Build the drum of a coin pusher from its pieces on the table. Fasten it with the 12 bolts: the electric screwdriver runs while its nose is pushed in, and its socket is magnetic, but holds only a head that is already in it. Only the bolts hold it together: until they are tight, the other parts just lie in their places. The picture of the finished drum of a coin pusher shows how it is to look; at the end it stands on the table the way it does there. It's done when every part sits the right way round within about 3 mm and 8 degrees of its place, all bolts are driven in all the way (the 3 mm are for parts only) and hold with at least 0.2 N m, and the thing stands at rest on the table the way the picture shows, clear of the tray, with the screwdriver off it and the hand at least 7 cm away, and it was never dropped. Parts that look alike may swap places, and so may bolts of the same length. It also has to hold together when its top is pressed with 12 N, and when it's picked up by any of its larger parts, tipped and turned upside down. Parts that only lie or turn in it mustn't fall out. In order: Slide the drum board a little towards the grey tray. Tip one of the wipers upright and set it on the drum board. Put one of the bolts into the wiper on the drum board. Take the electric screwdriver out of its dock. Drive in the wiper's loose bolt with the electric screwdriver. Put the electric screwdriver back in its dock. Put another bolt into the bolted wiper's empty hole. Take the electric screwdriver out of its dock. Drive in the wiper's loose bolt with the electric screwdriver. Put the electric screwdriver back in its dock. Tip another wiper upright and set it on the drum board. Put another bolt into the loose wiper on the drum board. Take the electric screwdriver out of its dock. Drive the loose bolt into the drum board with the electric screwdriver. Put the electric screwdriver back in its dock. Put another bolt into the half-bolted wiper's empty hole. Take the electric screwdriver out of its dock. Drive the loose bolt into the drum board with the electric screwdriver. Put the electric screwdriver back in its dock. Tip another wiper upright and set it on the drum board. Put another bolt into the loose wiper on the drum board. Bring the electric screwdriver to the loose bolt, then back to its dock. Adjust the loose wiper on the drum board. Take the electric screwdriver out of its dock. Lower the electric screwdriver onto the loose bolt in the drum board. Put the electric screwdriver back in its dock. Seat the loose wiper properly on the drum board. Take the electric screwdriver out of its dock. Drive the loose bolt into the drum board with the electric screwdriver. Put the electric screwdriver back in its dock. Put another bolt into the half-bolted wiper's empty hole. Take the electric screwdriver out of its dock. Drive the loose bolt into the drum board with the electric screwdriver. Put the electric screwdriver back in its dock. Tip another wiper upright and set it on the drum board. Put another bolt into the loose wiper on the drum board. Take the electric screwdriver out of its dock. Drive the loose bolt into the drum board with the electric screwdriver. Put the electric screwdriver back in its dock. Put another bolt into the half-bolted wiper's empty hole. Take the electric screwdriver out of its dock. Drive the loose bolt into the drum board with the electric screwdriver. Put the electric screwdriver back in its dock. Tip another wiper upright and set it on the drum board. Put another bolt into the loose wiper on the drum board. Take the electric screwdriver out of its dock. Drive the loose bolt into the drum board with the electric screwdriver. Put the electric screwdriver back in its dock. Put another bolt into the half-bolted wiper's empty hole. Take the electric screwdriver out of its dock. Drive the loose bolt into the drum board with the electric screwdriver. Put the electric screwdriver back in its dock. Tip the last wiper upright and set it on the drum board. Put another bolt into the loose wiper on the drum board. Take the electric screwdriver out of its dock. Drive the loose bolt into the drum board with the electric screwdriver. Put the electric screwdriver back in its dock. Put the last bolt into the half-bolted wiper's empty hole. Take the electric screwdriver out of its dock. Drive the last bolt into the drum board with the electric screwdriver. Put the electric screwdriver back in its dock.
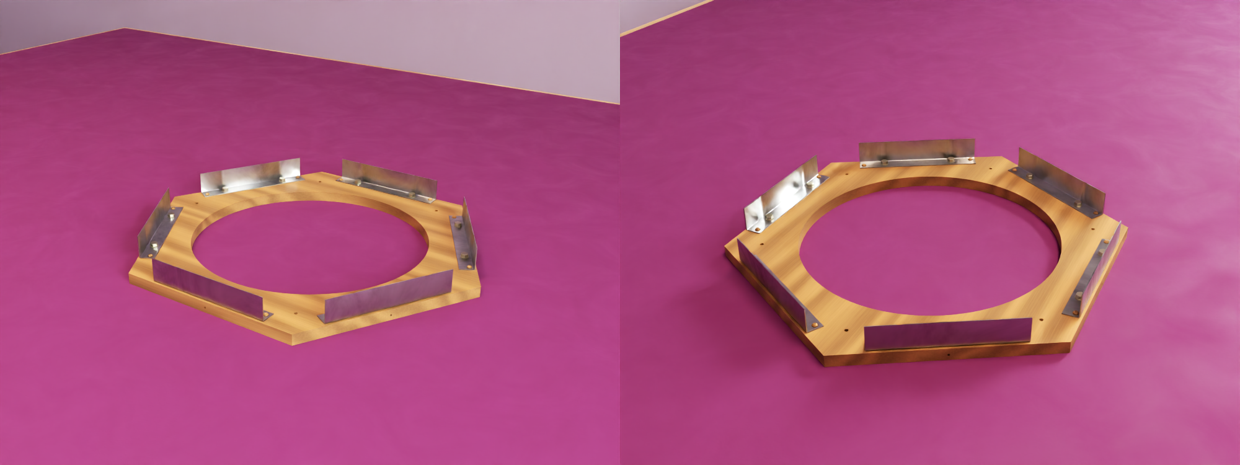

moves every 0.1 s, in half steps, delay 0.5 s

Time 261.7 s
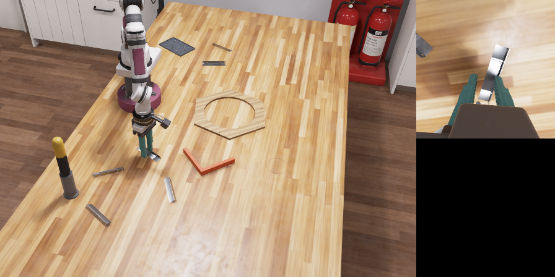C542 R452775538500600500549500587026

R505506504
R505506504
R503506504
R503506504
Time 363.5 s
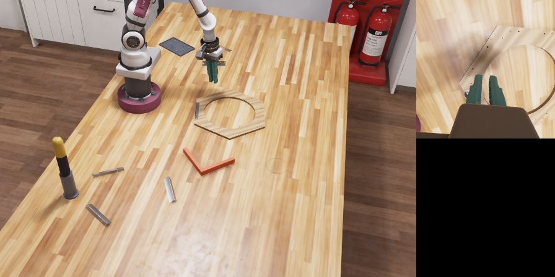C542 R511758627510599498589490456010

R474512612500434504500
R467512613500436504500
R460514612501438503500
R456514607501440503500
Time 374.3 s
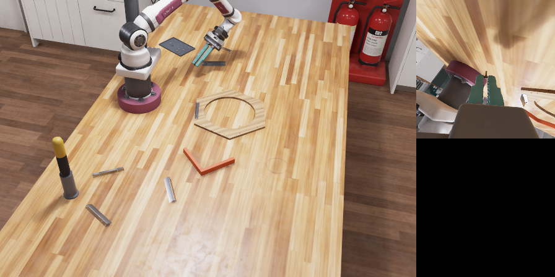C542 R492762656435558451575538446006

R512502400464554516500
R506504399468546516500
R500508398476536513500
R492522419485522508500
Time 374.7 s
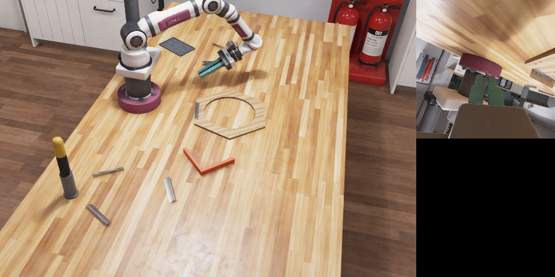C542 R497762634411538475534521408006

R483538448
R483542474
R487536490
R494522499
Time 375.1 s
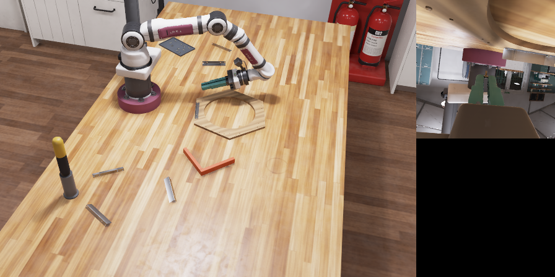C542 R499762616403526499502503400006

hold
R502502501
hold
hold
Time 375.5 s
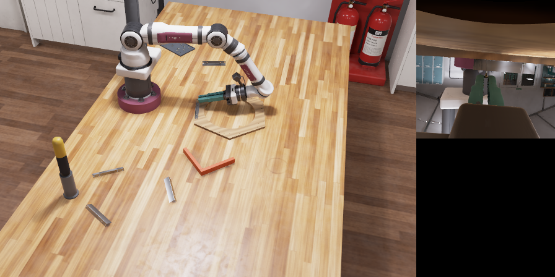C542 R496769606403523504496499400006

hold
hold
hold
hold
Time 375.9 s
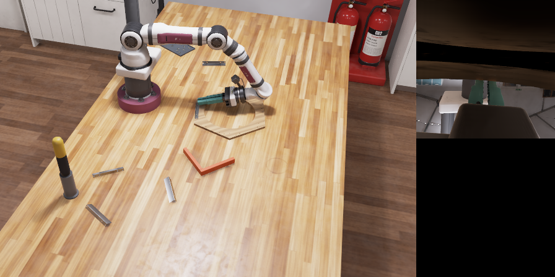C542 R495771606403524504496499400006

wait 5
R496502500
R493504501
R493504501
R498504499
hold
R500502500
R499502502
R499502502
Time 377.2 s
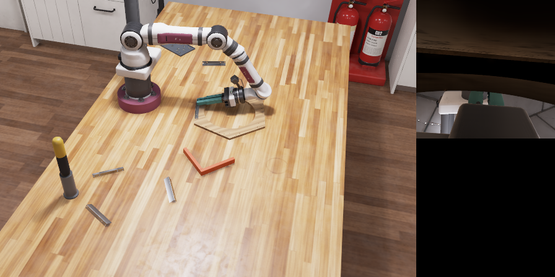C542 R494772606403524504496499400006

R500504500
hold
R503504499
R503504499
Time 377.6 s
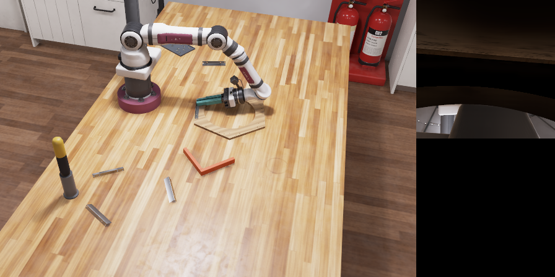C542 R494772606403524504496499400006

R502504501
R502504501
hold
R501502498
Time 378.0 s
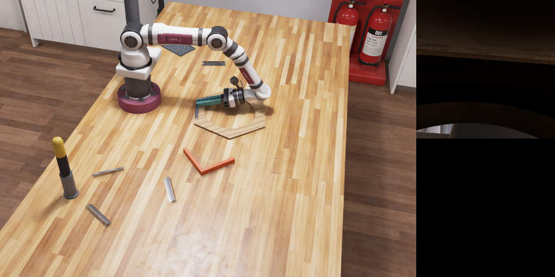C542 R494773606403524504496499400006

hold
hold
hold
hold
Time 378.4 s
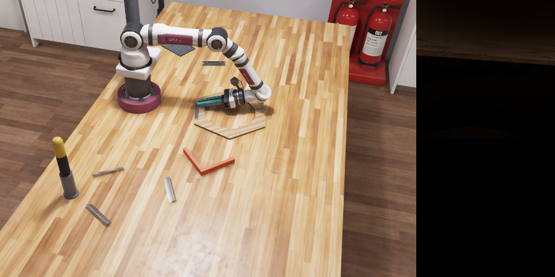C542 R495774606403523504496499400006

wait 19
R500502500
R497502501
hold
R498502499
hold
hold
hold
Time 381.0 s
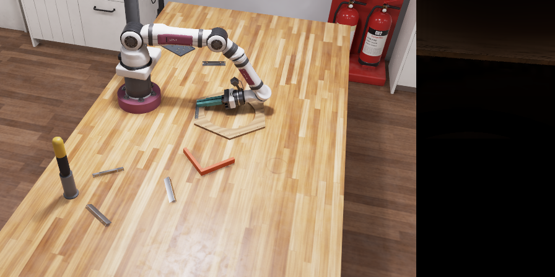C542 R494774606403523504496499400006

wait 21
R500500500
hold
hold
hold
hold
hold
hold
hold
hold
R500500500500500500514
R500500500500500500505
hold
hold
R503496499
R509490500
R513480500500500500511
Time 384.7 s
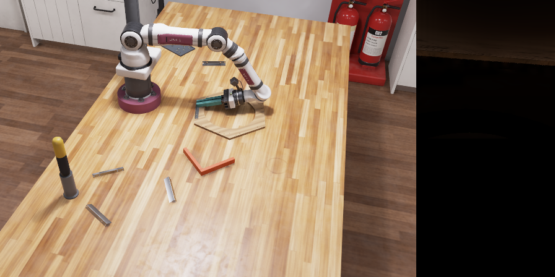C542 R494774606403524504496499400006

R513470500
R512466499
R509470500
R505480498
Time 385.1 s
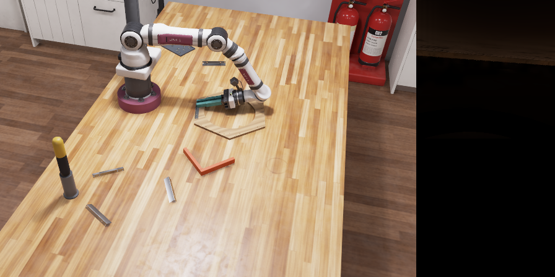C542 R495773606403524504496499400011

R503490499
hold
hold
hold
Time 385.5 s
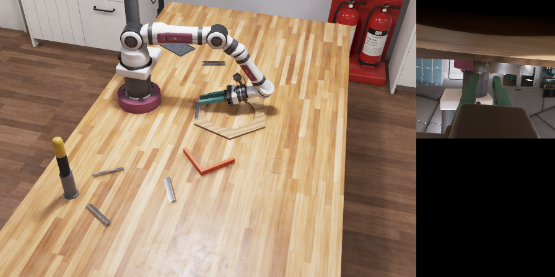C542 R497767606403524504496499400022

hold
hold
hold
hold
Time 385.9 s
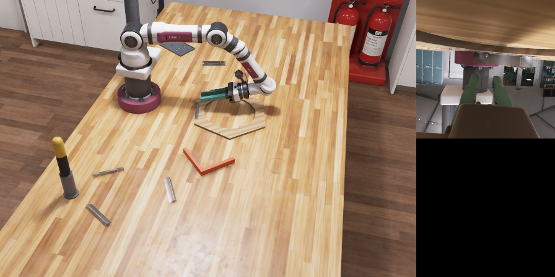C542 R498765606403524504496499400022

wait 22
R499498497
R500494482
R498488462
R487484439500504496500
R473482421501510489500
R461480413501516485500
R453480412500520480534
R446480413498524477500
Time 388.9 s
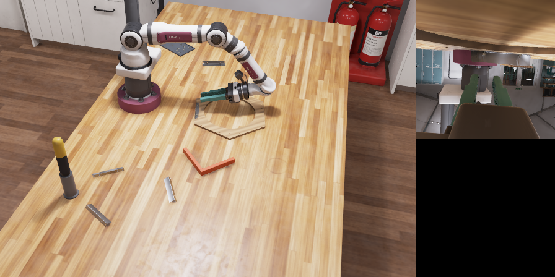C542 R498764602403524504496499400022

R444478414495526473500
R444478416491528472500
R444480418488528470500
R440480421485530471500
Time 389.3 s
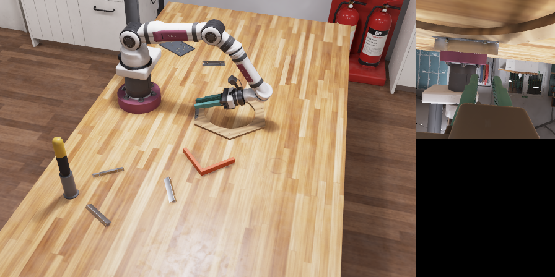C542 R490760585407533515485501401023

R436480421482532472500
R435480423478534472500
R432480424474538470500
R429478425472540471500
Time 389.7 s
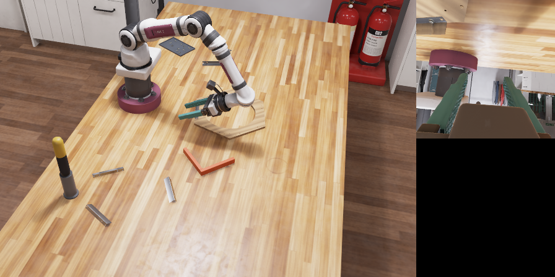C542 R479756568421553530465501406056

R429478426470540475500
R426480427466542477500
R425480429464546478500
R422480430459548479500
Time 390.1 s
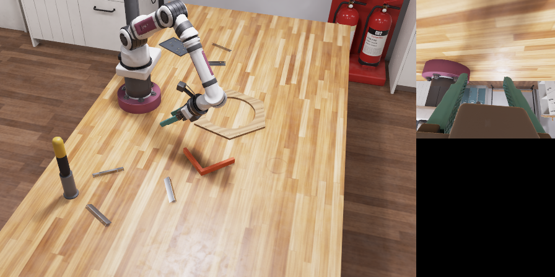C542 R465752553443572539442499418056

R421480429456550481500
R416480429454554485500
R413480430453558487500
R410480433451558490500
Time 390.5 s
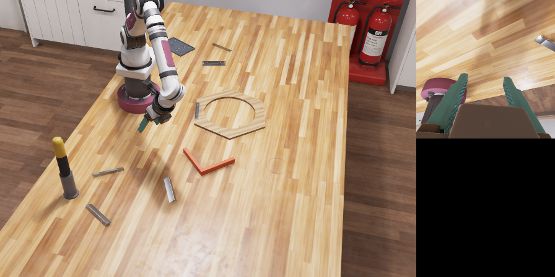C542 R450748538470589534420496441056

R408482437450558494500
R406482442451558497500
R402482449453554500500
R398482463465542503500
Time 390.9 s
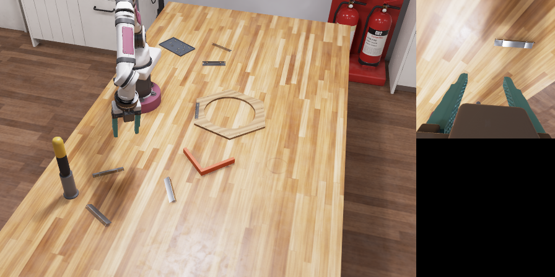C542 R433744524491599512403494477056

R401490466477528502500
R425510447488514503500
R453526427
R472524425
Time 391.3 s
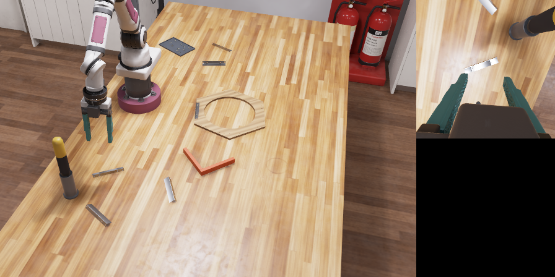C542 R414740513494598482402498518056

R479516437
R486508456
R491506472
R496502485
